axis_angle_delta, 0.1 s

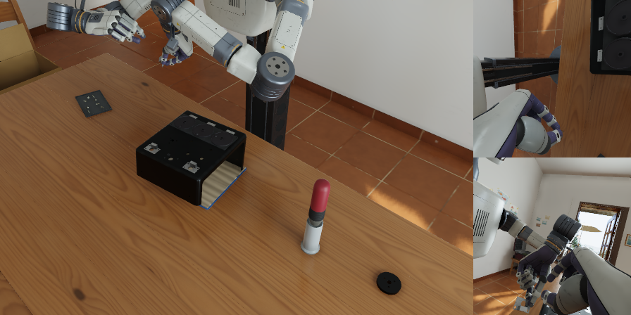R 455 -44 1097, -58 49 -65, -9 76 65, 6, tips 15 31 124, 17 62 125, 6 43 74, -10 40 65, -21 39 58. L 402 8 1018, 21 -65 -73, 79 -34 52, 0, tips 17 -37 124, 18 -48 124, 7 -45 63, -10 -43 56, -22 -42 51. Base. Camera 1077 908 1611, -55 -50 -66, -67 74 0

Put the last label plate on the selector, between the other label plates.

right position: 0.0 0.5 0.1; rotation: 0.72 0.14 0.68 1.3; gripper: 1.0; thumb: 0.0 -0.2 0.1; index: -0.1 0.3 0.0; middle: 0.0 0.0 0.1; ring: 0.0 0.0 0.2; little: 0.0 0.0 0.2
left position: 1.7 0.5 2.6; rotation: -0.22 -0.43 -0.88 12.3; thumb: 0.2 -0.9 -0.3; index: 0.1 0.9 -0.4; middle: 0.0 0.0 0.1; ring: 0.0 0.0 0.0; little: 0.1 0.1 0.1
base: 0.0 0.0 0.0
